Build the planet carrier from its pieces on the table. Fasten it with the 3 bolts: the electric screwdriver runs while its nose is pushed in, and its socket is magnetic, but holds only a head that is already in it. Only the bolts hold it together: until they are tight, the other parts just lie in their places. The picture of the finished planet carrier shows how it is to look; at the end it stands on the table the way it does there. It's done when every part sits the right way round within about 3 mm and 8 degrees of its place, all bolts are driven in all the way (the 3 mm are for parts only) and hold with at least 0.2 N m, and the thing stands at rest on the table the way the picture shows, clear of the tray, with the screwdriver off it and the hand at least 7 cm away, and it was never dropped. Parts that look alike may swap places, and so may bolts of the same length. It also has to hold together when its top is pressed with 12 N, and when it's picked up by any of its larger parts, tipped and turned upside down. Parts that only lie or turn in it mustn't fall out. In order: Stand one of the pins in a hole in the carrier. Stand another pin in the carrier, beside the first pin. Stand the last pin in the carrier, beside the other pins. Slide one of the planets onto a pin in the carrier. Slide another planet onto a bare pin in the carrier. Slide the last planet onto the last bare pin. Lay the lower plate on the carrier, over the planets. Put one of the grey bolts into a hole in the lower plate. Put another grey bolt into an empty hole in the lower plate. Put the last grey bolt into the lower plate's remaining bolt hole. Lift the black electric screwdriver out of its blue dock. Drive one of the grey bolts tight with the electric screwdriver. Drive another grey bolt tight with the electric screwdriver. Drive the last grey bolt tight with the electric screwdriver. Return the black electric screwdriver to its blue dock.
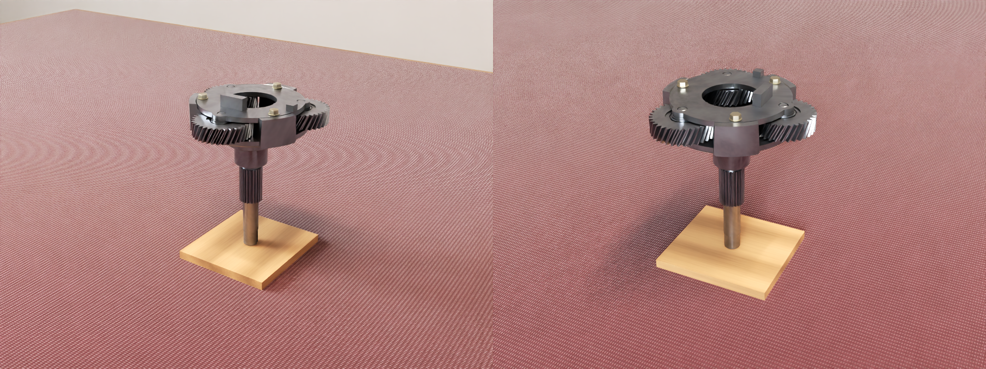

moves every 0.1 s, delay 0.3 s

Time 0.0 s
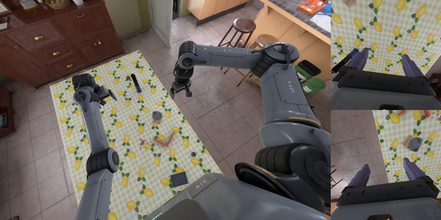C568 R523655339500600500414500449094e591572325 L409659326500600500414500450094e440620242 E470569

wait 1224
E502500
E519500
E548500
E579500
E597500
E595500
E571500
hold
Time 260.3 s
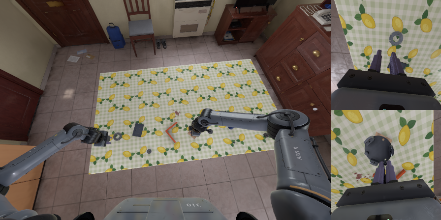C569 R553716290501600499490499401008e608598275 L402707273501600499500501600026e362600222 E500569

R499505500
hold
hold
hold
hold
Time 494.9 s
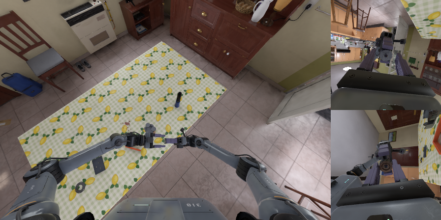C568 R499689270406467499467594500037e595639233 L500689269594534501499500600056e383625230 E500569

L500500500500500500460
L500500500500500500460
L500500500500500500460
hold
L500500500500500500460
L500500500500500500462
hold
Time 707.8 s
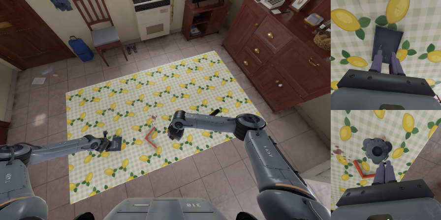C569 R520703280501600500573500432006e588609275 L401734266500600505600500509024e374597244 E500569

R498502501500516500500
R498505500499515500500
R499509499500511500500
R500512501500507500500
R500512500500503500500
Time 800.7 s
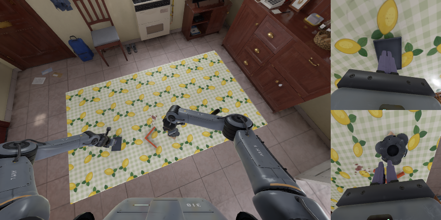C569 R511705293499600503540503408011e580610277 L399735273503600504597498476002e375596247 E500569

R501493503502482502500 L541486514494486492500
R500494504503482503500 L540485514493485493500
R500494503503482503500 L540485514493485493500
R501493503503482502500 L539485514493485493500
R500494504503483502500 L539485515492486493500
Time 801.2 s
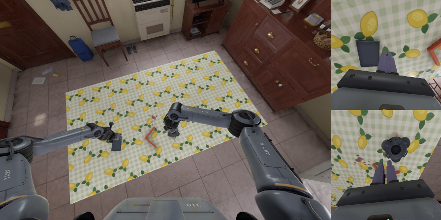C569 R511699294494600505562508422011e584605279 L418725280515599497599485501002e377596251 E500569

R501494503503483502500 L540485515492486493500
R500494504504482503500 L540485515492486494500e515503515
R500494504504482503500 L540485514491486494500
R501494504504483502500 L540484515490486494500
R500493504505483502500 L539484514490486494500
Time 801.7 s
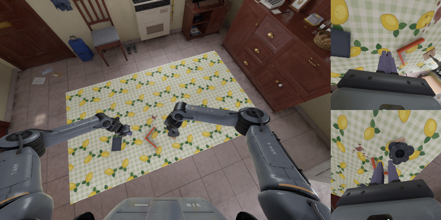C569 R511696296488599508582514445016e588602280 L438718287529595490593475528002e382598256 E500569

R500493504505482502500 L539484514490487495500
R500494503505482501500 L540484514489487495500
R500494504505483501500 L541484515489487495500
R500494504505483502500 L539484515489487495500
R501494503506483502500 L539484515488487496500
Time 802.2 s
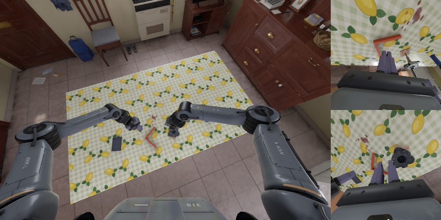C569 R503695298481598511595521477016e585600278 L452712295542589482579474556002e383603265 E500569

R500494503506483501500 L539484514488488496500
R500494504506483501500e506489502 L539484514488489496500
R500494503506483502500 L537484515487489496500
R501493504507484501500 L535485514488489497500
R501493504507484501500 L531488511490491498500
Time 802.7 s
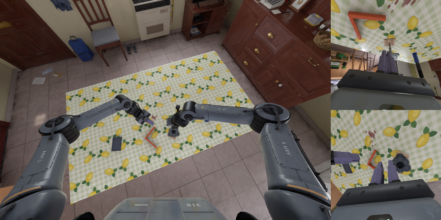C569 R504692300475596514596524512016e589596278 L474702303554580475560484578002e397607272 E500569

R499493503507483501500 L522492507493494498500
R501494503507483501500 L514495505495496499500
R500494504508483501500 L506497502
R500493504508484500500
R500494503508484500500
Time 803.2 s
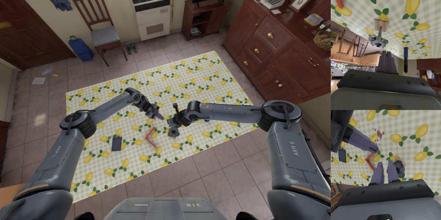C569 R512685302467593517585521549016e602588280 L500693310564571470543499590002e420606277 E500569

R500494504508484501500
R501493504508484501500
R501493503509484500500
R500495503509485500500
R498498504507487500500
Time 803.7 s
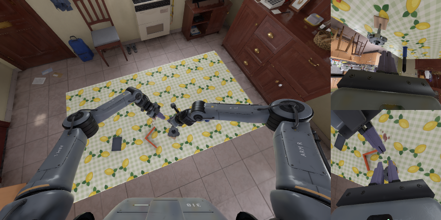C569 R512682305460590520564512576016e606584279 L501692310564571470542500591002e420606277 E500569

R496504504505490500500
R494508504504493500500
R494509503
R495508502
R497505501
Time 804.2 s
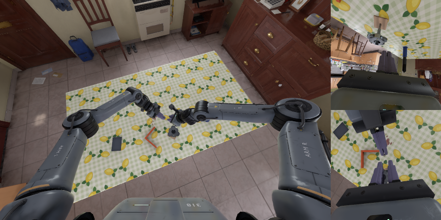C569 R511681307455587521544501590016e606583279 L501692310564571470542500591002e420606277 E500569

hold
hold
hold
hold
hold
hold
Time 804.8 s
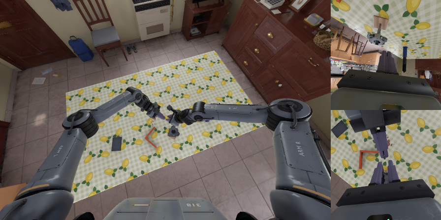C569 R509684307455587521543500590016e604585280 L501692310564571470542500591002e420606277 E500569

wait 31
R499502501
R497504501
R495507501
R494509502501500501500e493504503
R494510502 Le498498502
R495508502
R496506501
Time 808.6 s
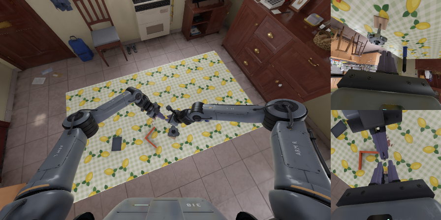C569 R507686308455586521543500590016e603586280 L501692310564571470542500591002e420606277 E500569

hold
R499501500
R500500500500500500484
hold
hold
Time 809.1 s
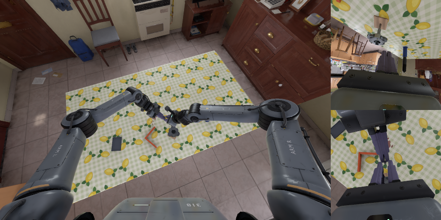C569 R505689309454586522543500590016e600588281 L501692310564571470542500591002e420605277 E500569

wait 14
L500500500500500500514
L500500500500500500508
hold
hold
hold
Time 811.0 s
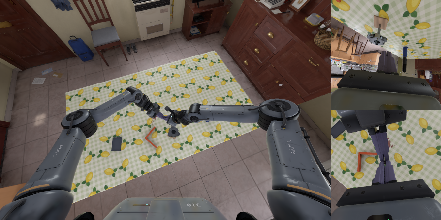C569 R505689309454586522543500590006e600588281 L501692310564571470542500591002e420605277 E500569

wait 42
L499500501
R502497499 L497498502
R504494498 L494495502
R508493496500499498500 L485493503502501501500
R512495494499498495500 L475494502504502504500
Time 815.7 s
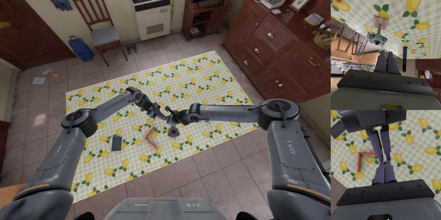C569 R505689309454586522543500590006e600588281 L501692310564571470542500591010e420605277 E500569

R517502491498496491500 L463499499506503507500
R520510488497493488500 L454505496508504510500
R520515486496492486500 L448509495509505512500
R521518487496492484500 L447511495510506513500
R523519487496491484500 L446512494510507513500
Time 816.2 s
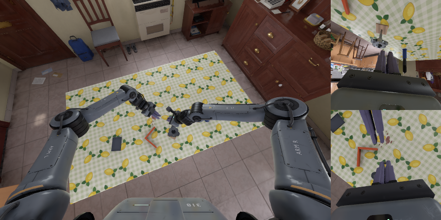C569 R512688305462591518538497592006e601583282 L487690311557577473546497589010e407600275 E500569

R522519486495491485500 L446512494509507513500
R520520487495492486500 L447511495509506514500e478487490
R518520489495493487500 L447510495509506514500
R514521491496494490500 L446509494509507514500
R508520494498496494500 L446509494508507514500
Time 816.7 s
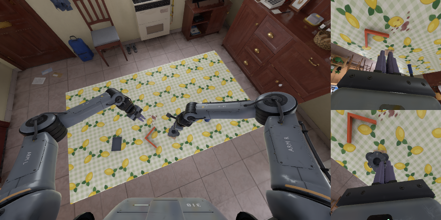C569 R523697298484598507523496597006e593583285 L460695308536592483556494583010e395596270 E500569

R504515497499498497500 L450508495507506513500
R501509500 L456507495506506512500
R501505500 L469505496504504509500
L482504498502502505500
L492502500501501502500
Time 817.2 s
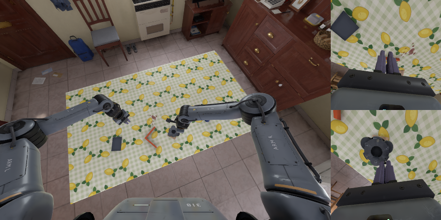C569 R529708294500600501513499599006e584588286 L429701305507600496568498573010e383590261 E500569

hold
hold
hold
hold
hold
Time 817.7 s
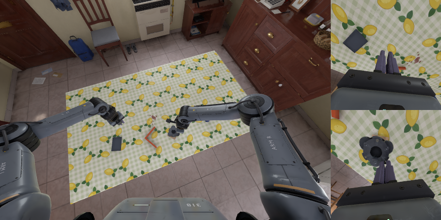C569 R530709294500600501513499599006e584588286 L421702304500600499570500571010e381589260 E500569

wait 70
R499502500
R499504500
R499505500499500499500
R499504500
R499503500
hold
hold
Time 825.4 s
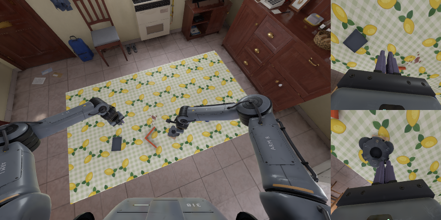C569 R529710294500600500513500599006e583589286 L421702304500600499570500571010e381589260 E500569

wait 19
R500501500
R501502500
hold
R501501500
hold
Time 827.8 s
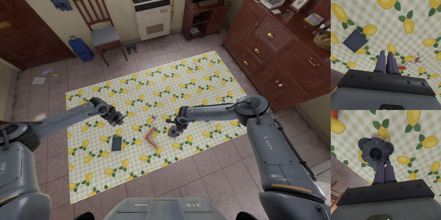C569 R529711294500600500513500599006e582590286 L421702304500600499570500571010e381589260 E500569

R500500501
R499500501
R498500500
R499500499
R500500499
R501500499
